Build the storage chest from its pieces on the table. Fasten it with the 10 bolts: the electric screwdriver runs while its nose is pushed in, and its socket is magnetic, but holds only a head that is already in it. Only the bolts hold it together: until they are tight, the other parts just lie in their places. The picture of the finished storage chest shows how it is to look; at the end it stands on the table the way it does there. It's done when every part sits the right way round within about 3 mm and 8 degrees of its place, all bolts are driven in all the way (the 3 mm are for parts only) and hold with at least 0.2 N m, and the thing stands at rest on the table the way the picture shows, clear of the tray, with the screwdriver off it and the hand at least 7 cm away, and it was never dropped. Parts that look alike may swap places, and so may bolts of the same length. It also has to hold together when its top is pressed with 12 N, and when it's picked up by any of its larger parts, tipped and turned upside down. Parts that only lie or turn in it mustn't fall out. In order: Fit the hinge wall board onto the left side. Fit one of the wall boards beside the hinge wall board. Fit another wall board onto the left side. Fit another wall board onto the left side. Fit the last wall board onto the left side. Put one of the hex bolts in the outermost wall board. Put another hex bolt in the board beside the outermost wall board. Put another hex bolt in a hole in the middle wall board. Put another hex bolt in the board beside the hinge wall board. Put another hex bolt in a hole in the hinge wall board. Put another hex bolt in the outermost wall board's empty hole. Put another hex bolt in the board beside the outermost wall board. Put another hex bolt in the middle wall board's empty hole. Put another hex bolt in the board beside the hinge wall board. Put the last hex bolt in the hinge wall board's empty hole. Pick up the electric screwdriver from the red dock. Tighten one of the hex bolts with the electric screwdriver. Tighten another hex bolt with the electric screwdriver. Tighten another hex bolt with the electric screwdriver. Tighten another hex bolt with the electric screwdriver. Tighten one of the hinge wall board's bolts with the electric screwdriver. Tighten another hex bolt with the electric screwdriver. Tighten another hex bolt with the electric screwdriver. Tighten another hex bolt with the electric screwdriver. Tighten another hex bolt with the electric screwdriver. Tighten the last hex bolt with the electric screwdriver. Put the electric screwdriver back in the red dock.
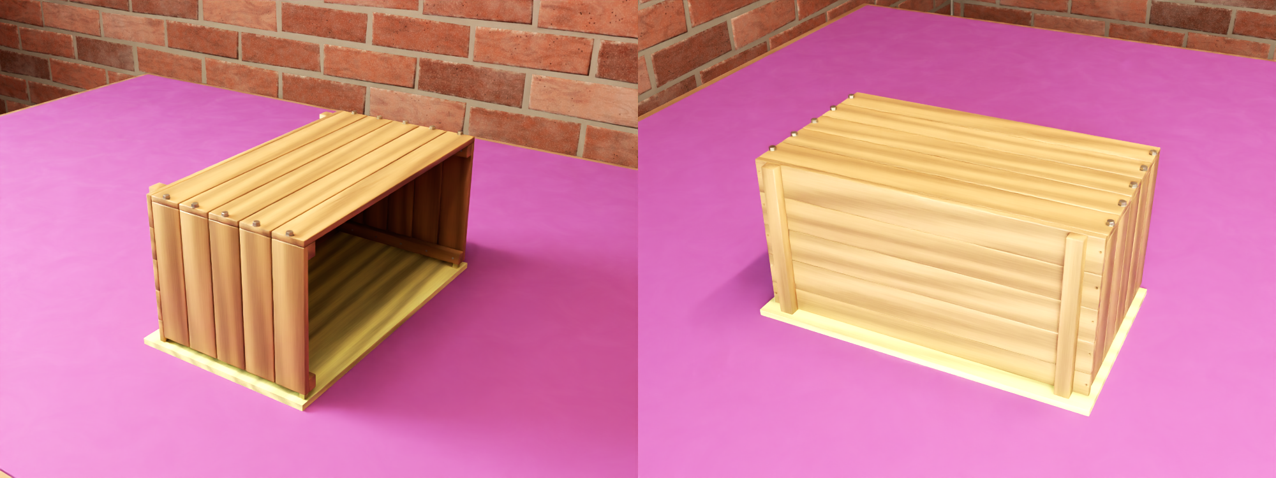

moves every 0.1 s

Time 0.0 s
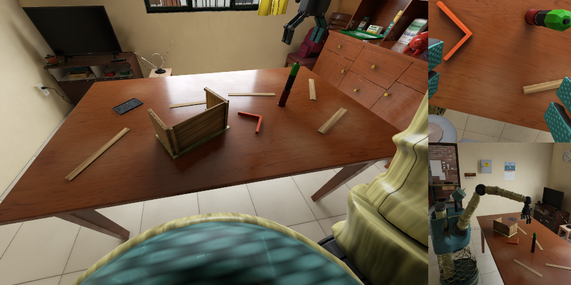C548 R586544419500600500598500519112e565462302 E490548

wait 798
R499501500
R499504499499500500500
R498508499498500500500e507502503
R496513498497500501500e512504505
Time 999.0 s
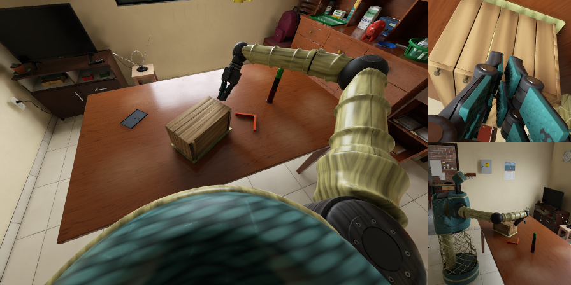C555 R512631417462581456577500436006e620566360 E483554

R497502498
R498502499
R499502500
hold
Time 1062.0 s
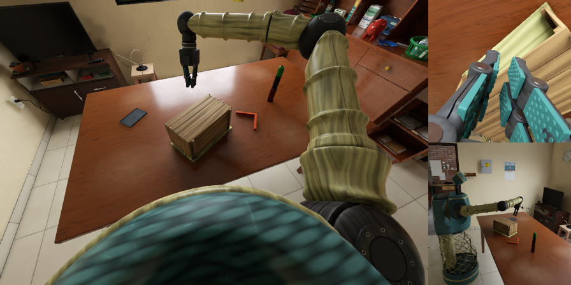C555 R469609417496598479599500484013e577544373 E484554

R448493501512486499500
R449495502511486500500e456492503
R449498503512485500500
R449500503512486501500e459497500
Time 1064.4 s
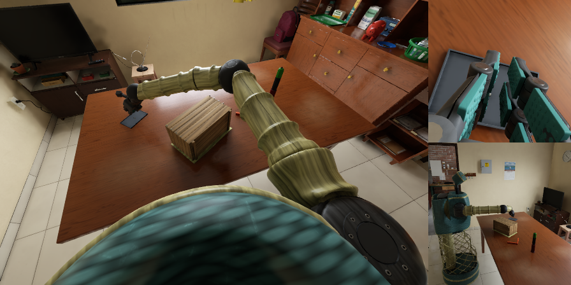C555 R373655417440573531546500589013e520577374 E483554

R500518501501496503500
R500510501501498502500e503512501
R500506500
R500504500
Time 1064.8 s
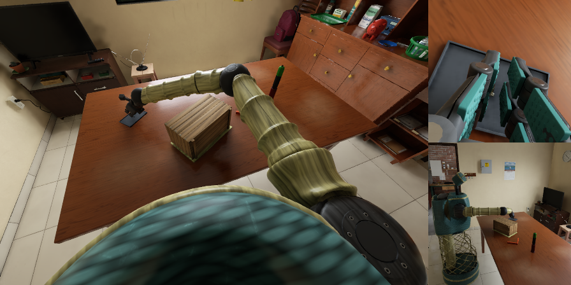C555 R373658417436571530543500590013e521580374 E484554

hold
hold
hold
hold
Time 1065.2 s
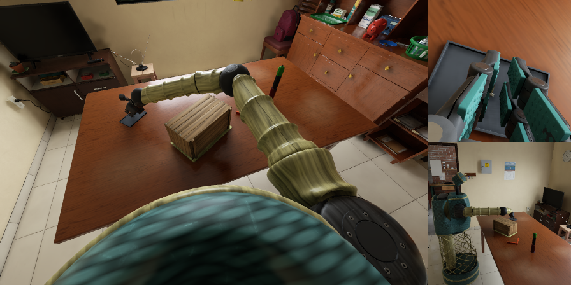C555 R372658417436571530543500590013e521580374 E484554

hold
hold
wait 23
R499502500
R498504500500501500500
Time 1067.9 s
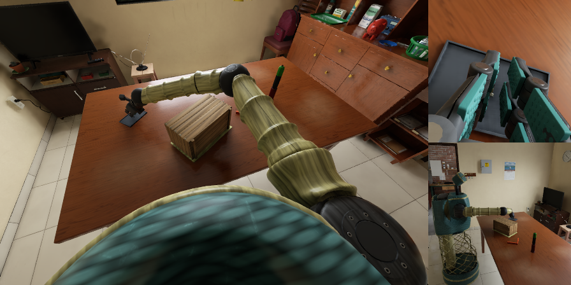C555 R372659417436571530543500590013e520580374 E483554

R497505500500502500500
R498505499500502500500
R499505499
R499505499
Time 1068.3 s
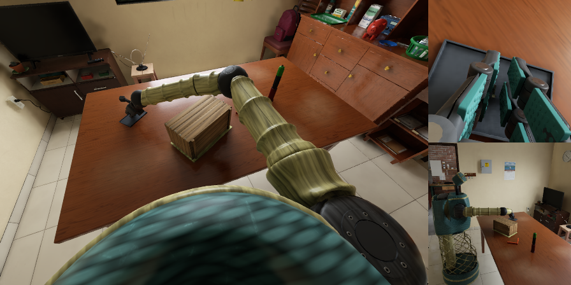C555 R372661417437571532545500589013e519581374 E483554

hold
hold
R500501500
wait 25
R500501500500500500493
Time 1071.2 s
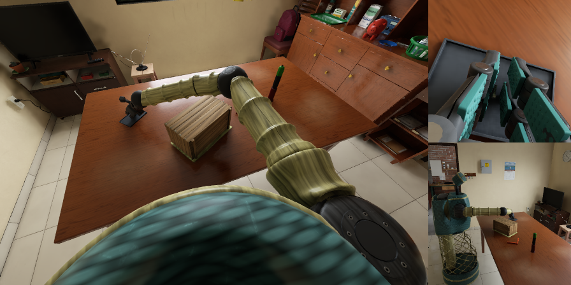C555 R371662417437571532545500589012e519582374 E483554

R500501500500500500493
hold
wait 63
R501498500500501500500
R502494500499502499500
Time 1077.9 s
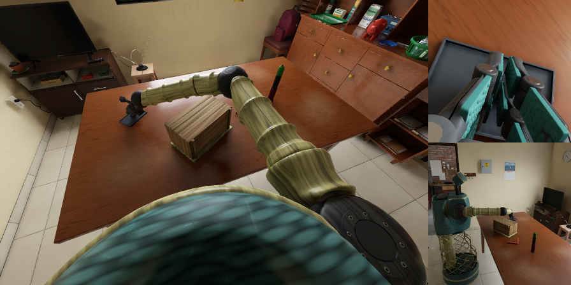C555 R372661417437571532546500589006e519581374 E484554

R506485499499503498500
R510476499498505496500e505481502
R516468500496509494500
R521463500495512492500e507468502
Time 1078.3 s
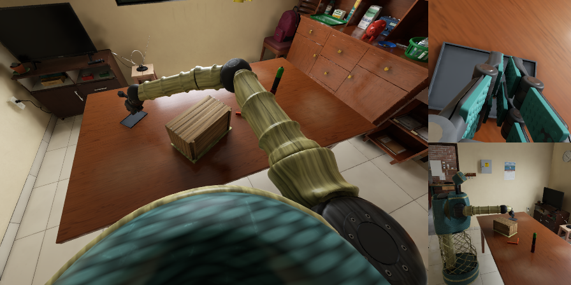C555 R377653417446576535555501584006e521576374 E483554

R525461500494513491500
R526459500493514491500
R528462499492514491500e508468498
R530461499492514491500
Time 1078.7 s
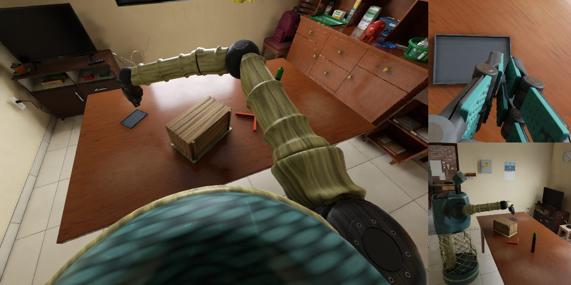C555 R389636417463586536571501571006e525560375 E484554

R532463499491515492500e510473497
R531462500491515493500
R533467499490515492500e511478498
R535467499490514493500
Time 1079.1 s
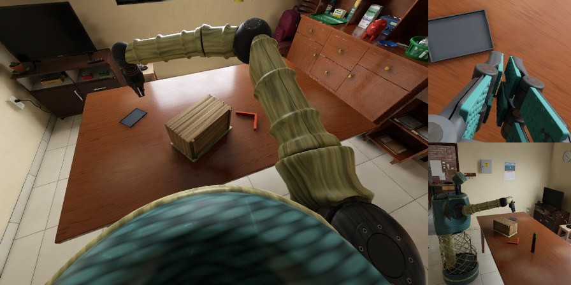C555 R403620416480593531584501554006e530549374 E483554

R539472498489514494500
R542475498489515494500e521485499
R543478498489515494500
R543482497489515495500e526492500
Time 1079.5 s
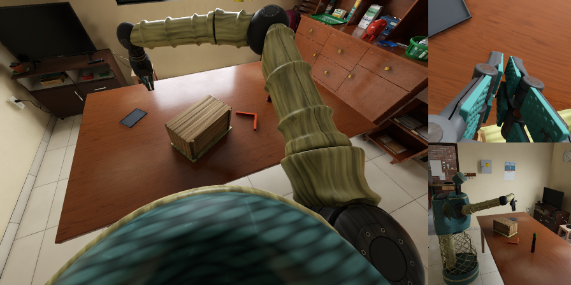C555 R421610416492598519594501534006e539541373 E483554

R546485498488515496500
R548489499488514497500e532498501
R549492500488514497500
R550495499488515498500e536502500
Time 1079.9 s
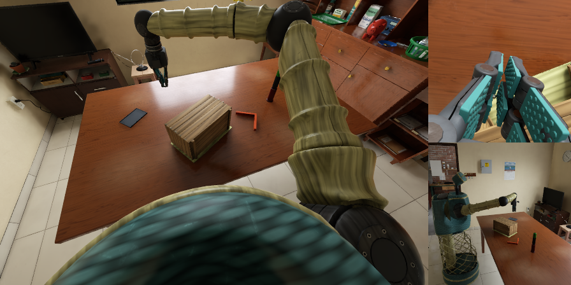C555 R441605415499600503599501514006e554539374 E483554

R551498499488515498500
R553502499488514499500e542508499
R552504498488514500500
R551505497488515500500e545511496
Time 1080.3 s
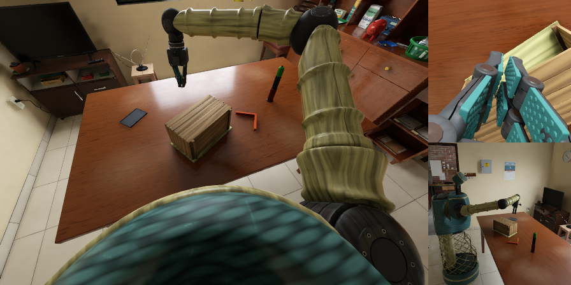C555 R464606414498599487600501492006e572542373 E483554

R552506497488515501500
R554510498488514502500e549515491
R554512498488514503500
R553514498488514503500e548518488
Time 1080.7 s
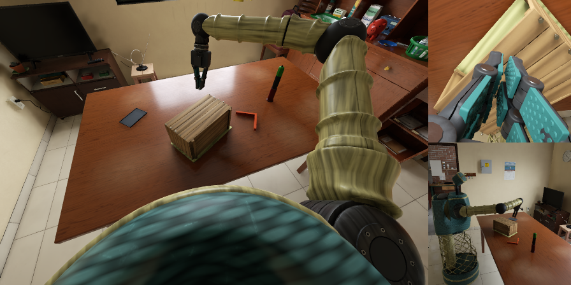C555 R483609414491596474596501473006e593547370 E484554

R550513497489514503500
R548513496490514504500e546518484
R547514495490513504500
R548516496490513505500e544520480
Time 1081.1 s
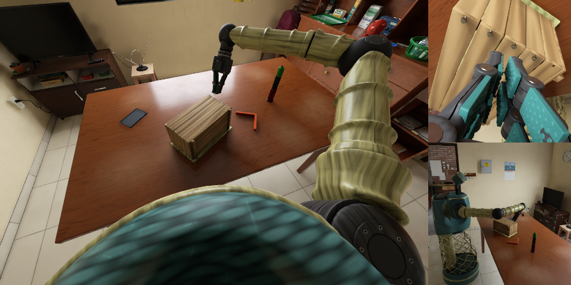C555 R507617412478589461588501452006e613555363 E483554

R544517496491512505500
R540518495492512504500
R531516495494509504500e529515482
R523513496495507503500
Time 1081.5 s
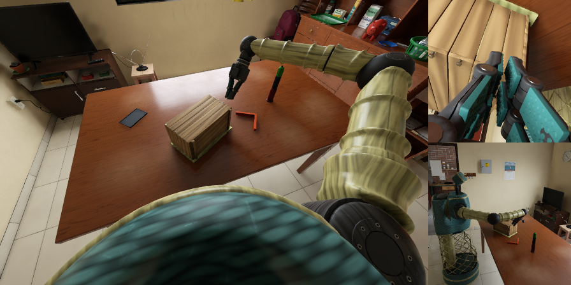C555 R523624411465583456579501439006e629561354 E484554

R515511497497505502500
R508508497498503501500
R503505497
R500503498
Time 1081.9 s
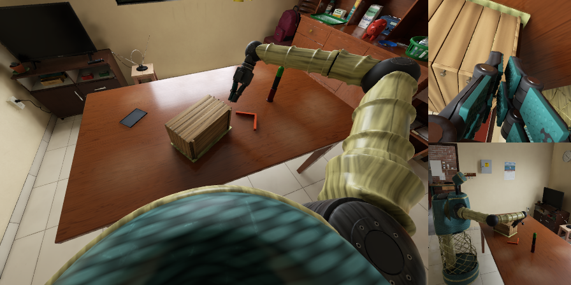C555 R526627410463581456577500436006e633564351 E483554

R499502498500500500500
hold
hold
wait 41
R498500498
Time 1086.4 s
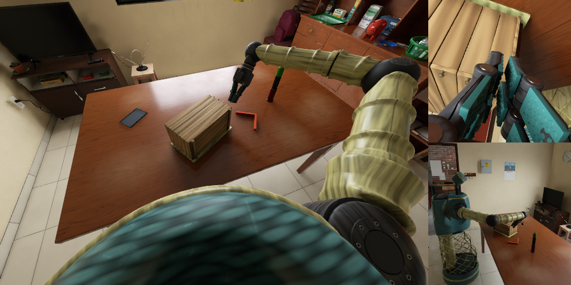C555 R526627409462581456576500436006e633564351 E483554

R496500496
R494501494
R494501493
R495502494
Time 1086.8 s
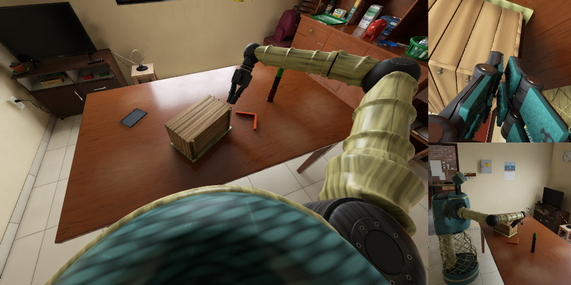C555 R524628407462581456577500436006e633564351 E483554

R497502497
R499503498
R500503499
hold
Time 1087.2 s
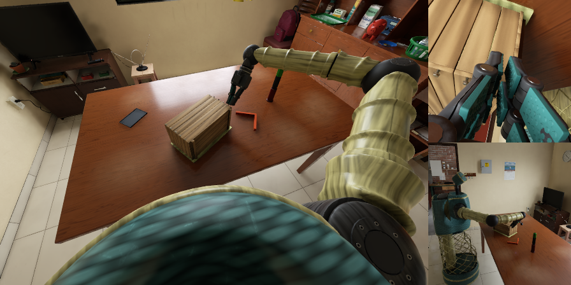C555 R524629406462581456577500436006e633564351 E483554

R500501500
hold
hold
hold
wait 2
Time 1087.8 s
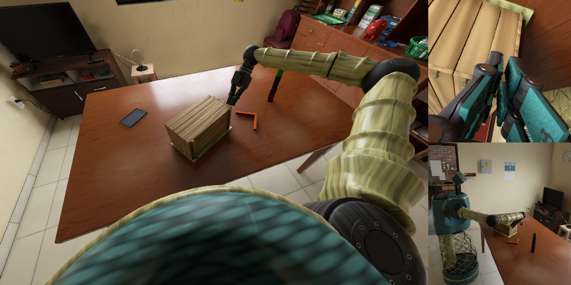C555 R524630406462581456577500436006e633564351 E483554

hold
hold
hold
hold
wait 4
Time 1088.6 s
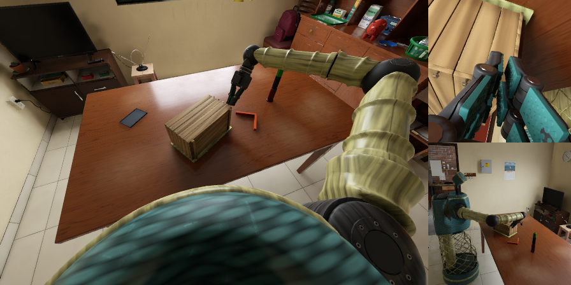C555 R524630406462581456576500436006e633564351 E483554

hold
hold
hold
hold
hold
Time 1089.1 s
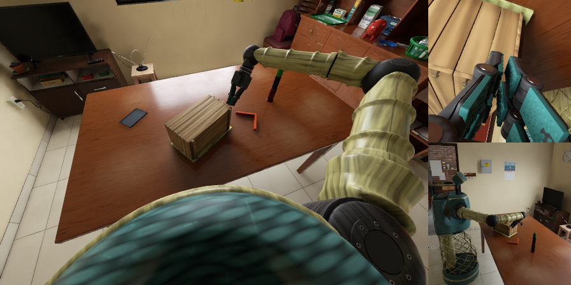C555 R524630406462581456576500436006e633564351 E483554

hold
hold
hold
hold
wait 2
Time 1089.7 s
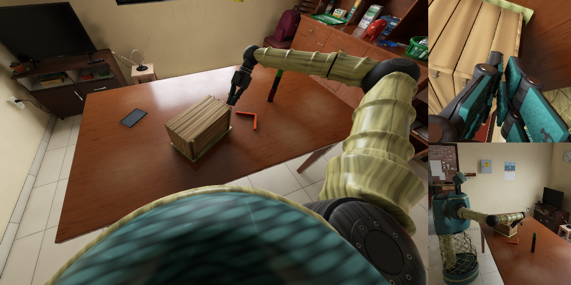C555 R524630406462581456576500436006e633564351 E483554

hold
hold
hold
hold
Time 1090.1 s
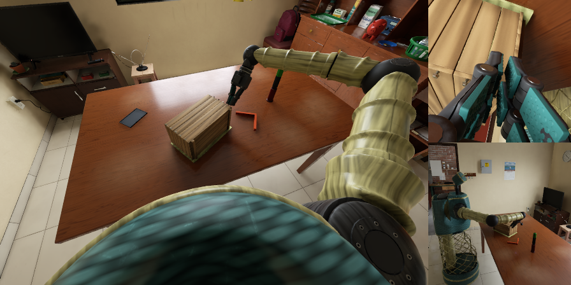C555 R524630406462581456576500436006e633564351 E483554

hold
hold
hold
hold
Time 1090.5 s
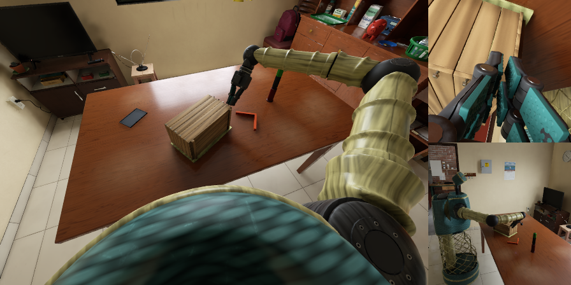C555 R524630406462581456576500436006e633564351 E483554

hold
hold
hold
hold
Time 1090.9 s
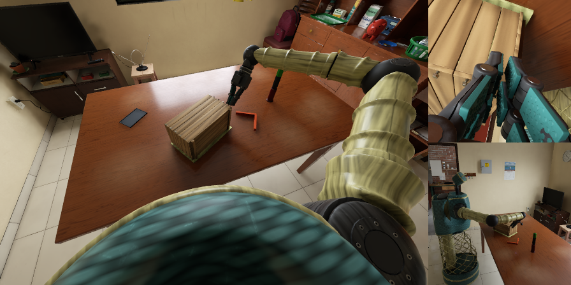C555 R524630406462581456576500436006e633564351 E483554

R500500500
hold
R499501500
hold
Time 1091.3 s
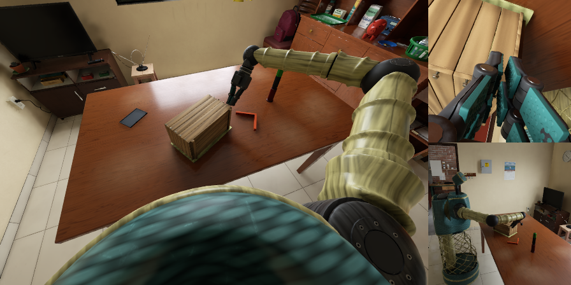C555 R524630406462581456576500436006e633564351 E484554

R500501499500500500507
R500500499
hold
hold
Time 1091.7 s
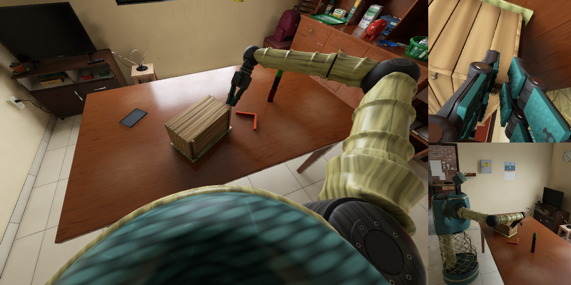C555 R524630406462581455576500436013e633565351 E483554

hold
hold
hold
hold
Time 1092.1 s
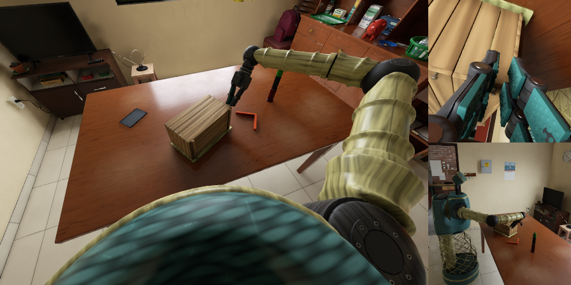C555 R524630406462581456576500436013e633565351 E483554

hold
hold
hold
hold
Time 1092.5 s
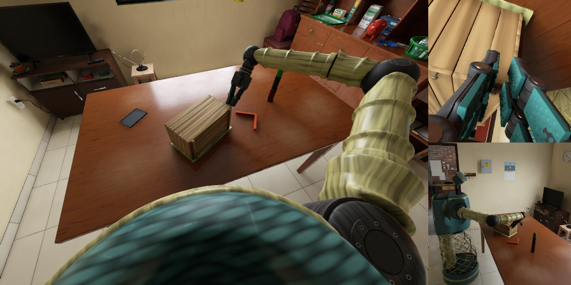C555 R524630406462581456576500436013e633565351 E483554

hold
hold
hold
hold
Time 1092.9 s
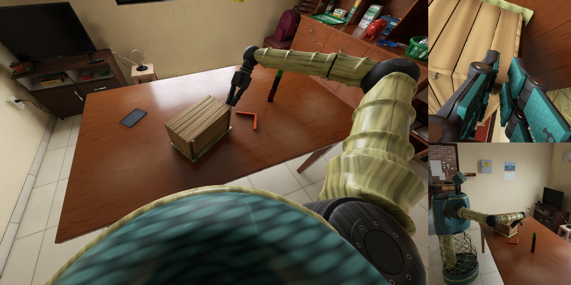C555 R524630406462581456576500436013e633565351 E483554

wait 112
R499499500e501504499
R500496501
R502491504501500499500
R504484510503500498500
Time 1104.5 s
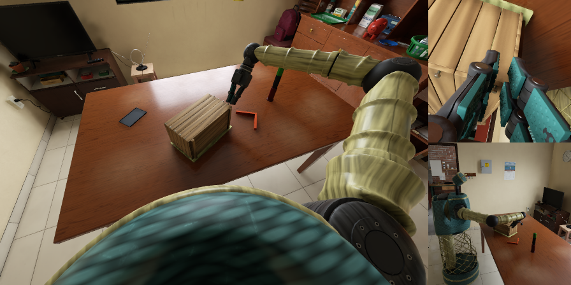C555 R524628407462581456576500435013e633563351 E484554

R505479518504499497540
R506473530506498495540
R507471539508498493540e482483512
R508471542510498492500
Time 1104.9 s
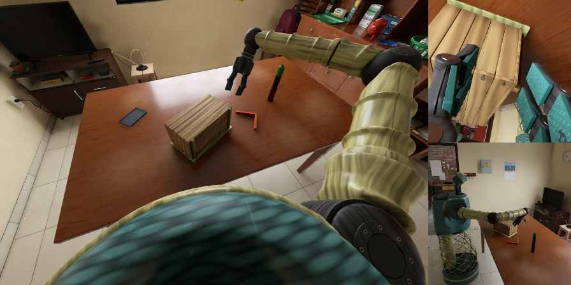C555 R527618419469587463578501437056e628558354 E483554

R508472542511498491500
R509471544511498491500e476482512
R509469546511498491500
R509469547511498491500
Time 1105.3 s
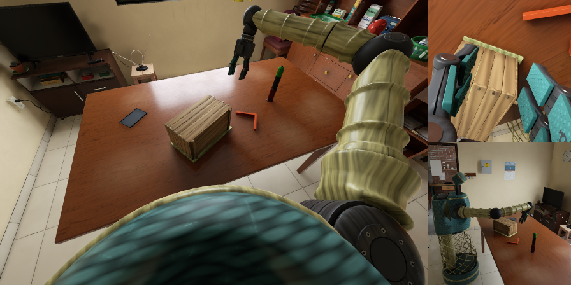C555 R531605438481595476580501440056e618550359 E484554

R509469547511497491500e471482512
R508472545511497492500
R507477542511498493500
R507479537510499493500
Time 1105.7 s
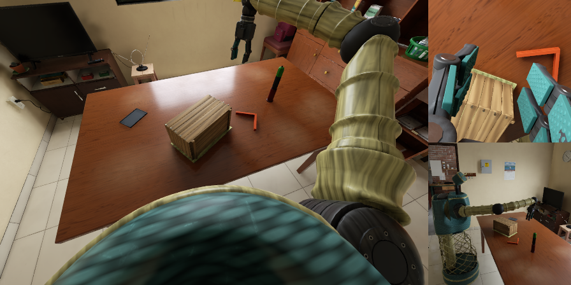C555 R535594458492599489582501443056e606543363 E484554

R505481531508499494500
R503486523507499495500e483495505
R502490517505499497500
R503494511503499498500
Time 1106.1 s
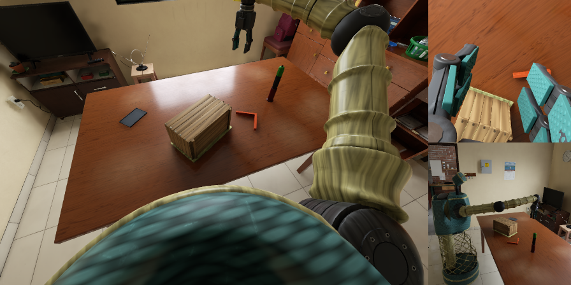C555 R537587469498600498583500444056e598539366 E484554

R502496505
hold
R499499500
hold
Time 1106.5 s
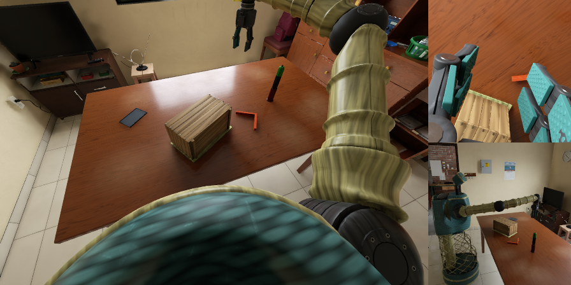C555 R538586470499600499583500444056e597539366 E484554

R499500500501500500500
hold
hold
hold
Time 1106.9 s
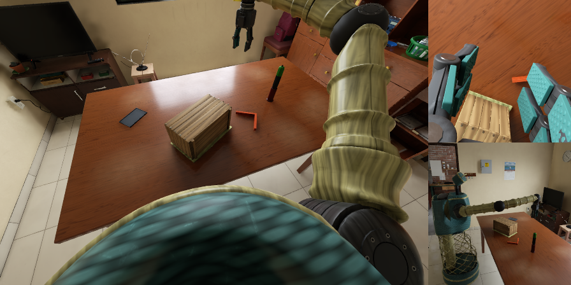C555 R538586470499600500583501444056e597539366 E483554

hold
hold
R501499499 B500500497
R510499498500501500500 B500500484
R530499495500504500500 B500500467
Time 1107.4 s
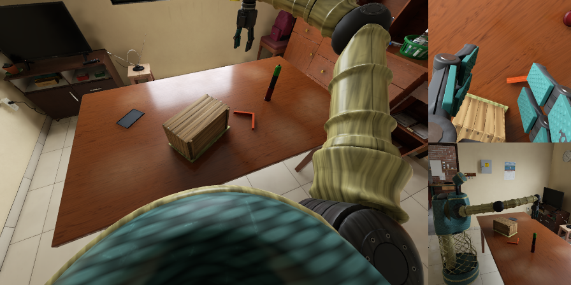C555 R539586470500600500583500444056e599539365 E484554

R553499490500506500500e538503485 B500500452
R557499489500506501500 B500500446
R540500492500504501500 B500500449
R508499497 B500500460
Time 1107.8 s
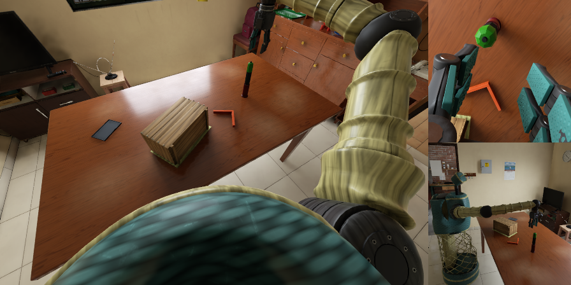C555 R559588466498600500578502437056e609540360 E483554

R473498503500498499500 B500500478
R446498507500495498500e467500516
R436498507500494498500
R448497503500495498500
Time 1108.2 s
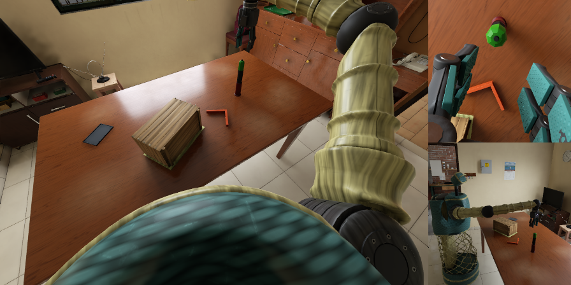C555 R537587468499600500582501443056e594538362 E483554

R469496500
R487499500500499500500
R501503502500499501500
R511506504
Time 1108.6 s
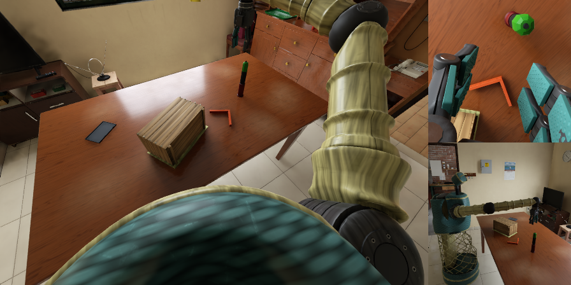C555 R537585470500600500583500445056e597538366 E484554

hold
R503500500
hold
R494498497
